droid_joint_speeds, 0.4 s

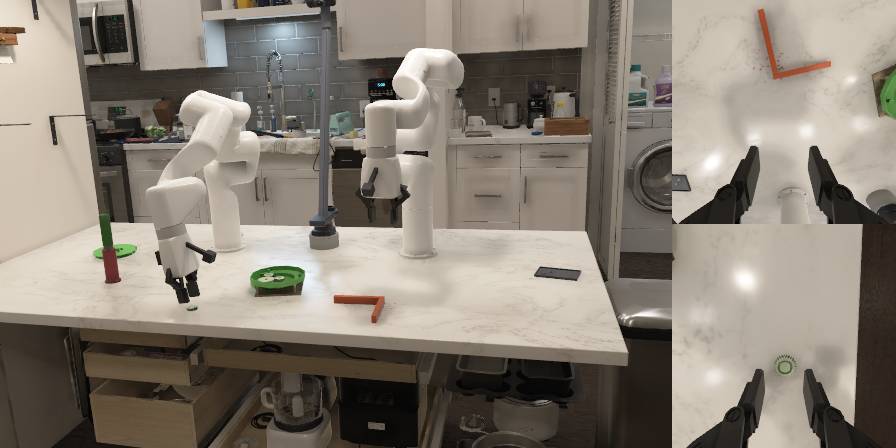R joints 42 37 -35 104 42 49 -102, 615 -186 49, 2 18 -98, 100 -7 1, 41. L joints 27 -18 -21 135 -7 61 1, 439 301 220, 0 0 -100, -17 -99 0, 51. Camera 2055 645 603, -93 -27 -24, -27 96 -5

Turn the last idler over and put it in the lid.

[-0.31, 0.03, 0.27, 0.01, 0.42, -0.01, -0.41, 0.60, 0.00, 0.00, 0.00, 0.00, 0.00, 0.00, 0.00, 0.43]
